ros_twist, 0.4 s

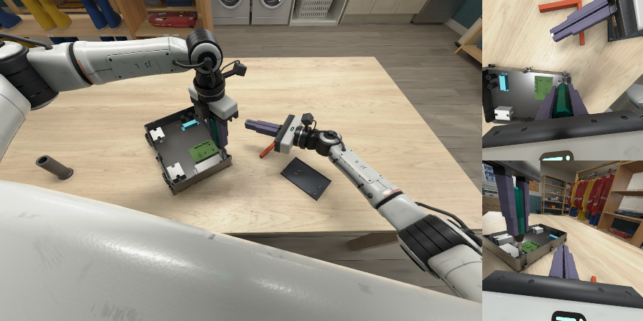R 579 98 107, 25 95 -19, 97 -26 0, 2. L 470 170 133, 0 -1 -100, -50 -87 1, 29. Base. Camera 138 17 569, 53 13 -84, 24 -97 0

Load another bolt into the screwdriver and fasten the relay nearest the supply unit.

right_twist: {linear: {x: 0.000, y: 0.000, z: 0.000}, angular: {x: 0.00, y: 0.00, z: 0.00}}
right_gripper: {position: 0.001}
left_twist: {linear: {x: -0.010, y: 0.006, z: 0.112}, angular: {x: 0.00, y: 0.00, z: 0.00}}
left_gripper: {position: 0.000}
cmd_vel: {linear: {x: 0.000, y: 0.000}, angular: {z: 0.000}}
